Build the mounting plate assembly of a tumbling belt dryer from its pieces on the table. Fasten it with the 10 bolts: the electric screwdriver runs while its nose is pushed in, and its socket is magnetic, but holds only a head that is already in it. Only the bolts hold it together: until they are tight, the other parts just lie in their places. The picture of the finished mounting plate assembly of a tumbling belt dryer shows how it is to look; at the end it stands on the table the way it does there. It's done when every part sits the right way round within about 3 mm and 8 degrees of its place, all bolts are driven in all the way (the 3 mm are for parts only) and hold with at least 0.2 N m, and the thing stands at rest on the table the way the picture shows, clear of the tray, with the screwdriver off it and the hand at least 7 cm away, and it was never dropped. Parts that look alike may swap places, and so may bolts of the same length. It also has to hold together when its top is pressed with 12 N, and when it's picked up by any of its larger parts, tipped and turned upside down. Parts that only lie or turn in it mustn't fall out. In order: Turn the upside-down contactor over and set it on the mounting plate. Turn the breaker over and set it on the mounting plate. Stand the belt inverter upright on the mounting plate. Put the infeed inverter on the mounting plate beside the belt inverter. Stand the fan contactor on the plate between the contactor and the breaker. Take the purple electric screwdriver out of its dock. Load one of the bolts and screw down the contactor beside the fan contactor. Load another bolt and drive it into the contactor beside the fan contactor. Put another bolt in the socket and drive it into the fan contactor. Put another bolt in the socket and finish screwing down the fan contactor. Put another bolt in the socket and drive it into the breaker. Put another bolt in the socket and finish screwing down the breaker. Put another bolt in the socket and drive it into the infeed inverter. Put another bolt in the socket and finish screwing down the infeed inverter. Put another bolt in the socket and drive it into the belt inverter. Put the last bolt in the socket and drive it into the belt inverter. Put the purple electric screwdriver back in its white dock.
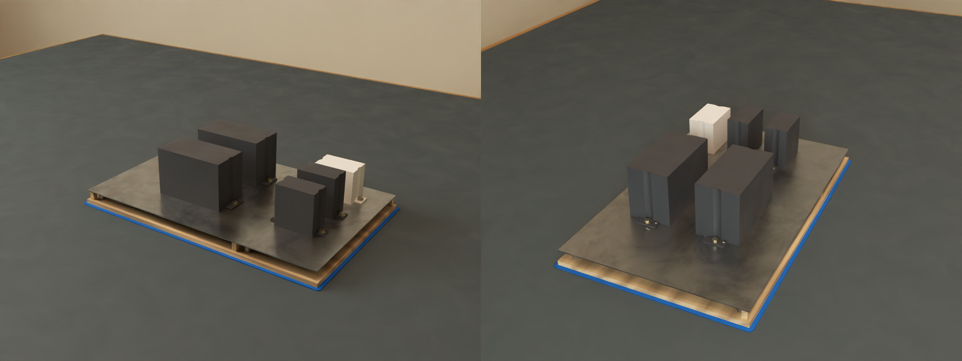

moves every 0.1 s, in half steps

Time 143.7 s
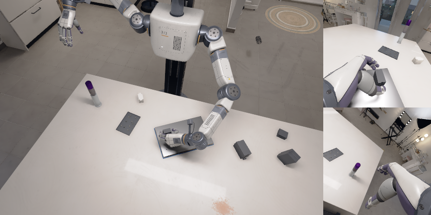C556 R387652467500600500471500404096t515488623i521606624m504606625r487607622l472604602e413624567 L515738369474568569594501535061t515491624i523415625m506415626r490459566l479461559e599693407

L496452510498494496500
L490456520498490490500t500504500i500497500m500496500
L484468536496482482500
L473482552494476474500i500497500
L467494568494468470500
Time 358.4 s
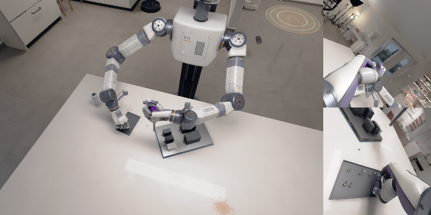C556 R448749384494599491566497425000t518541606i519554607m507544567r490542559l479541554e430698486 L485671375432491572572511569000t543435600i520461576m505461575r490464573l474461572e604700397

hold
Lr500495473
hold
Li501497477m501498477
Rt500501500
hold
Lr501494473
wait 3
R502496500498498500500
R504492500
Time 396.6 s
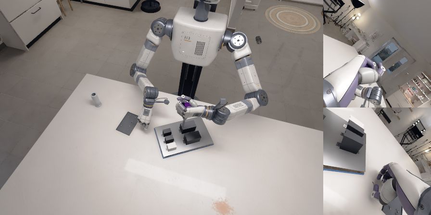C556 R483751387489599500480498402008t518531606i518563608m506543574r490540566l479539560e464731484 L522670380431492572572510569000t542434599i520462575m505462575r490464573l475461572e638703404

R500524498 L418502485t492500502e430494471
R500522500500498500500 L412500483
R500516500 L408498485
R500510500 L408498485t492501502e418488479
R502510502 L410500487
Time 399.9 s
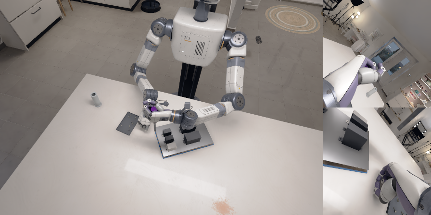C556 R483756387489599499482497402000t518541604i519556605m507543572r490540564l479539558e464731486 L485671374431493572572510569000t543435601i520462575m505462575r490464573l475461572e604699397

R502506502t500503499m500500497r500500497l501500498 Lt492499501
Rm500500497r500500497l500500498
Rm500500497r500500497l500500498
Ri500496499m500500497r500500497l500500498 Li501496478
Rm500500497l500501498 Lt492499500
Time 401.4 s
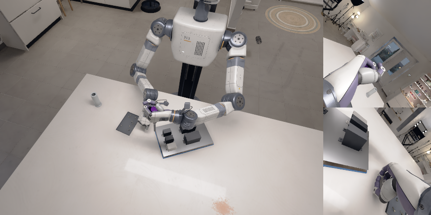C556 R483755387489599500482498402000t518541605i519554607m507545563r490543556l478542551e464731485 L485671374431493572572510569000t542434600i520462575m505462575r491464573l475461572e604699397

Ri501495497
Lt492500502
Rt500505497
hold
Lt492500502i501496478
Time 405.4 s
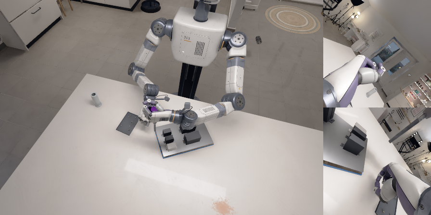C556 R483746387481598492493491401000t518542606i519555608m507544567r490542560l478541553e461729485 L485671374431493572572510569000t542435600i520462575m505462574r490464573l475461572e604699397

R508482504486476520500 Lt492500501
R506484504486474522500
R506484504486474522500t500502499e470484520 Li502496478
R504484504486474522500
R504484504486476522500
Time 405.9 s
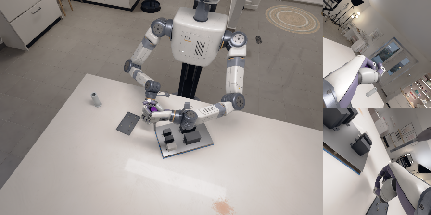C556 R484741387466591474518479404000t518541606i519554607m507544567r490542560l478541553e454726489 L485671374431493572572510569000t542435600i520462575m505462574r490464573l475461572e604699397

R506486504486476522500i500497498
R504484504484474522500
R504486504484474522500 Li501496478
R502486504486474522500
R502486502486474522500
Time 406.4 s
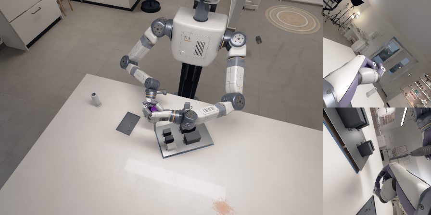C556 R485737387458578455543473414000t518541606i519554607m507544567r490542560l478541553e448722495 L485671374431493572572510569000t542435600i520462575m505462574r490464573l475461572e604699397

R500484500486474522500
R500486502486474522500
R502486502484474522500 Lt492500502
R500486502484476522500
R500486504486474522500
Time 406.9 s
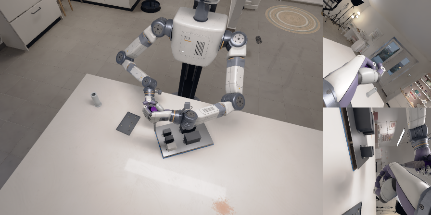C556 R485732386456562435566474429000t518541606i519554607m507544567r490542560l478541553e441716500 L485671374431493572572510569000t542435600i520462575m505462574r490464573l475461572e604699397

R500488504486474522500
R502488502486474522500
R502488502486474522500 Li500496478
R500486502486474522500
R498486502486474522500
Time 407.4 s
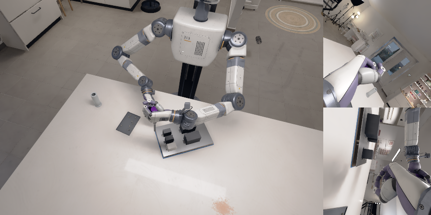C556 R485728386462545419584481450000t518541606i519554607m507544567r490542560l478541553e435709503 L485671374431493572572510569000t542435600i520462575m505462574r490464573l475461572e604699397

R500486502484474522500 Ll502499473
R500486502484474522500
R498486502486476522500 Lt492499502i501496478
R498486502486476520500
R500488502488478518500
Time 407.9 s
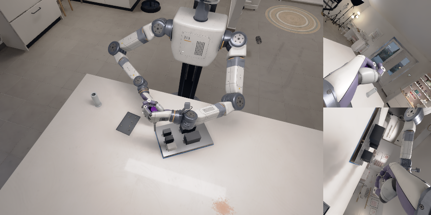C556 R486724386474528407596493471000t518541606i519554607m507544567r490542560l478541553e430702505 L485671374431493572572510569000t542435601i520462575m505462574r490464573l474461572e604699397

R500488500490480516500
R498490500492484514500
R500494502494488510500
R500496502496492508500 Ll503498473
hold
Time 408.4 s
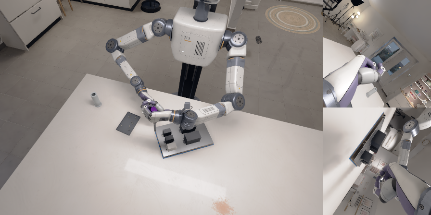C556 R486722386482520404598501482000t518541606i519554607m507544567r490542560l478541553e427697505 L485671374431493572572510569000t542435601i520462575m505462574r490464573l475461572e604699397

Lt492500501
Li502496478
hold
hold
hold
Li501496478r502494473
hold
hold
Lr501494473
hold
hold
hold
hold
Lt493499501
hold
Li500496478r500494473
hold
hold
hold
hold
Lt492500502i501496478l502499473
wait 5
Lr501494473
hold
Ll503498473
hold
Li502496478
hold
hold
hold
hold
Li501496478
hold
Rt500501500
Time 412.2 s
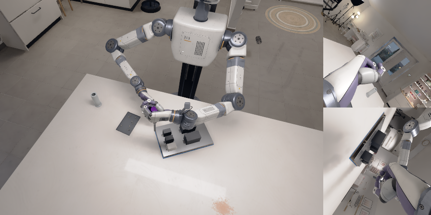C556 R486722386482520404598501482000t518541606i519554607m507544567r490542560l478541553e427697505 L485671374431493572572510569000t542435600i520462575m505462574r490464573l475461572e604699397

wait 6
Lt492500501i500496478
hold
hold
hold
hold
Li501496478
hold
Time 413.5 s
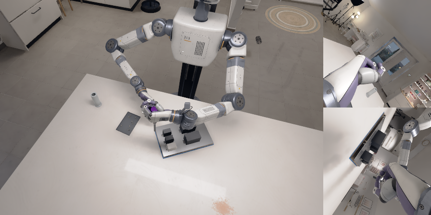C556 R486722386482520404598501482000t518541606i519554607m507544567r490542560l478541553e427697505 L485671374431493572572510569000t542434600i520462575m505462574r490464573l475461572e604699397

Lt492500502l502499473
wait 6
Rt500502499 Lt493500502
Ll503498473
R504500496498498500500
R510500490500494502500 Lt492500502
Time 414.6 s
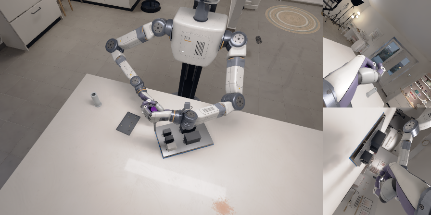C556 R486722386483519403598501483000t518541606i519554607m507544567r490542560l478541553e427697504 L485671374431493572572510569000t542435600i520462575m505462574r490464573l475461572e604699397

R516502484500488502500 Li502496478
R522500478502482502500
R530502472502478502500
R534500468502476504500
R536502466502476504500 Li501496478
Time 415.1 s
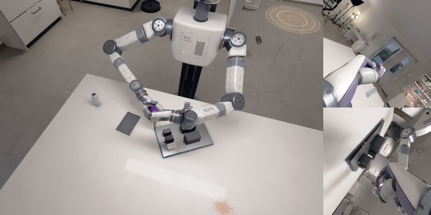C556 R493723380497520402600504498000t518541606i519554607m507544567r490542560l478541553e425691493 L485671374431493572572510569000t542435600i520462575m505462574r490464573l475461572e604699397

R534502466502476504500
R528502470502478504500
R522500476502482504500
R518500482502486502500
R512500490500492502500
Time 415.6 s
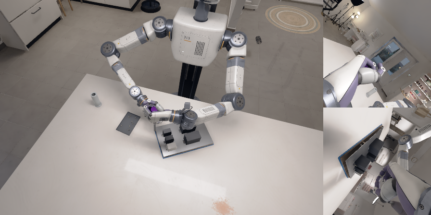C556 R500723373514521403599507515000t518541606i519554607m507544567r490542560l478541553e426685480 L485671374431493572572510569000t542435600i520462575m505462574r490464573l475461572e604699397

R506500496
Lt492499501
hold
Li500496478
hold
hold
hold
Li501496478
hold
Ll502499473
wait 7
Ll503498473
R500500500
R500502498
R498504494
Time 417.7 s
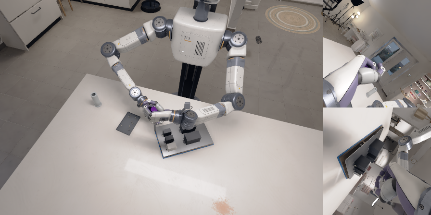C556 R501723372515521403598507517000t518541606i519554607m507544567r490542560l478541553e426685478 L485671374431493572572510569000t542435600i520462575m505462574r490464573l475461572e604699397

R496508490
R494512486 Li502496478
R494514482
R492514480
R490512476 Li501496478
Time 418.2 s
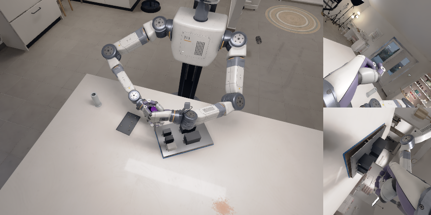C556 R500726368515521403598507517000t518541606i519554607m507544567r490542560l478541553e428687476 L485671374431493572572510569000t542435600i520462575m505462574r490464573l475461572e604699397

R490508476
R492502476
R490500478
R492498482
R496496490
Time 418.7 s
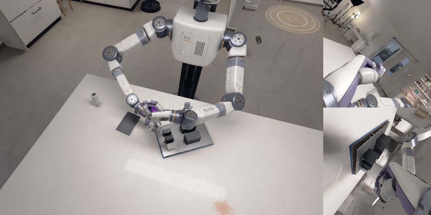C556 R497727362515521403598507517000t518541606i519554607m507544567r490542560l478541553e430687472 L485671374431493572572510569000t542435600i520462575m505462574r490464573l475461572e604699397

R498494496t501502499
hold
R500496500
R500496500
R500496500
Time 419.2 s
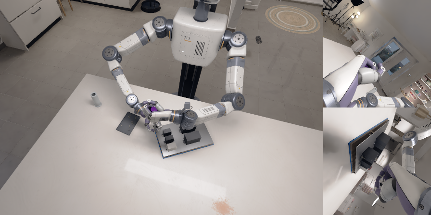C556 R497726362515521403598507517000t518541606i519554607m507544567r490542560l478541553e430686472 L485671374431493572572510569000t542435600i520462575m505462574r490464573l475461572e604699397

R500496502t500502499
Li500496478
hold
R502498500
Li501496478l502499473
hold
Lt493500501
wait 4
Rt500503499i501497498l501500501
